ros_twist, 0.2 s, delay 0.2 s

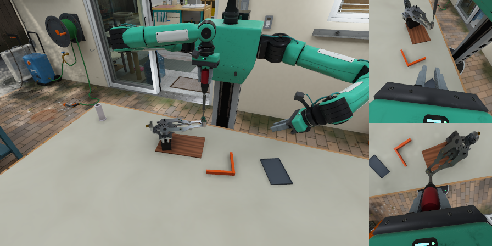R 373 -32 1119, 1 0 -100, -1 -100 0, 37. L 475 299 1010, -24 -68 -69, -94 34 0, 21. Base. Camera 1177 195 1510, -73 -31 -61, -37 93 -3

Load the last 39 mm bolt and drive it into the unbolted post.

right_twist: {linear: {x: 0.002, y: 0.001, z: 0.000}, angular: {x: 0.00, y: 0.00, z: 0.00}}
right_gripper: {position: 0.000}
left_twist: {linear: {x: -0.005, y: 0.024, z: 0.006}, angular: {x: 0.05, y: -0.02, z: 0.00}}
left_gripper: {position: 0.021}
cmd_vel: {linear: {x: 0.000, y: 0.000}, angular: {z: 0.00}}
